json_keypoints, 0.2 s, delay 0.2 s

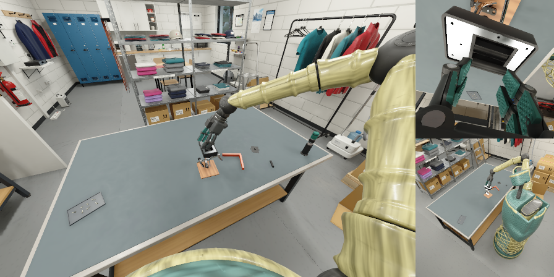R 694 -83 242, -8 51 -86, -99 -15 0, 53. Base. Head -9 38. Camera 135 -14 711, 78 -12 -62, -15 -99 0
{"arm": {"points": [703.0, -143.7, 344.5, 730.0, -77.1, 241.6, 657.4, -88.1, 241.6]}, "base": [0.0, 0.0, 0.000], "head": [-0.156, 0.665]}

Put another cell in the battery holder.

{"arm": {"points": [704.0, -142.3, 336.3, 729.2, -76.5, 233.4, 662.2, -85.5, 233.5]}}
